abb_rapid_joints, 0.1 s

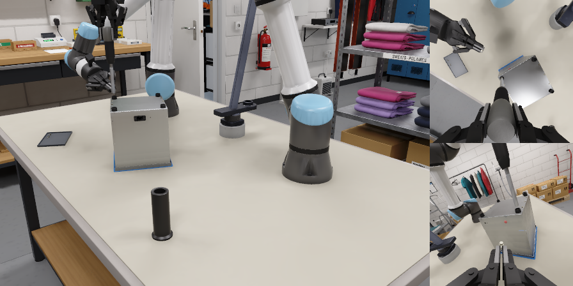R joints -32 -5 132 61 41 39, 376 -247 957, -9 96 -26, 94 0 -34, 3. L joints 43 19 60 80 90 77, 427 -102 1164, 2 0 -100, -56 83 -1, 34. Camera 964 1124 1275, -58 -74 -35, -79 62 0
T_ROB_R: MoveAbsJ [-32.2,-5.1,131.9,60.5,40.5,39.2], vmax, fine, tool0;
T_ROB_R: g_MoveTo 2.7;
T_ROB_L: MoveAbsJ [42.9,18.5,60.2,79.7,90.5,76.7], vmax, fine, tool0;
T_ROB_L: g_MoveTo 33.7;

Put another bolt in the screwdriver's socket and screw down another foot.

T_ROB_R: g_MoveTo 3.5;
T_ROB_L: MoveAbsJ [42.8,19.4,56.3,76.6,90.5,76.6], vmax, fine, tool0;
T_ROB_L: g_MoveTo 24.2;
